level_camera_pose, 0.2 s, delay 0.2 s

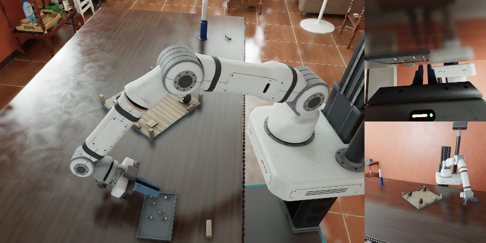R -79 739 487, 86 50 -10, 12 0 99, 10. Base. Camera 776, 0 68 73, 100 0 0
R480685372586550490512500599010 B500500500

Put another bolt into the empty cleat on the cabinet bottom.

R480686372586550490511500599010
